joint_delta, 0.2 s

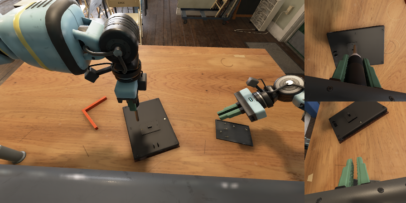R joints 86 65 -76 96 -52 66 -76, 451 -257 112, -14 76 -64, 99 5 -15, 9. L joints 123 28 -92 113 -83 88 -4, 421 76 216, 0 0 -100, 100 1 0, 31. Torso joints 417. Base. Head 3 54. Camera 182 4 555, 59 3 -81, 5 -100 0

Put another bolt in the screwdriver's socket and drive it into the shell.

R557538464538374525610501 L484554488541477492487470 B500500500
